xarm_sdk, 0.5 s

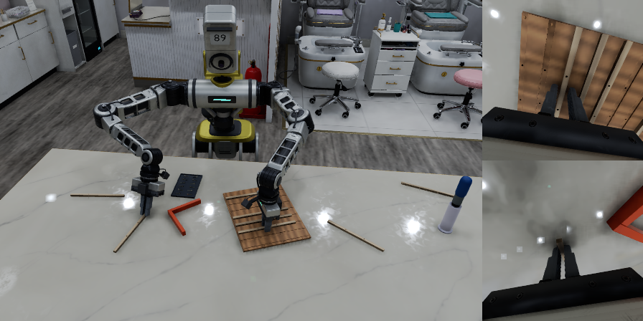R 520 -269 18, 43 -15 -89, 33 94 0, 9. L 591 173 23, 1 -2 -100, -96 -27 0, 20. Base. Camera 1526 90 940, -82 -1 -57, -1 100 0
right.set_servo_cartesian([520.3, -268.9, 17.7, 179.7, 27.0, 160.5])
right.set_gripper_position(66)
left.set_servo_cartesian([591.0, 173.1, 22.6, 180.0, -1.1, -74.5])
left.set_gripper_position(157)
base.move(0.0, 0.0, 0.0)

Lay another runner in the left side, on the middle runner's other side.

right.set_servo_cartesian([520.7, -269.8, 23.7, 179.8, 27.0, 160.5])
right.set_gripper_position(0)
left.set_servo_cartesian([591.0, 172.6, 49.9, 180.5, -1.3, -75.8])
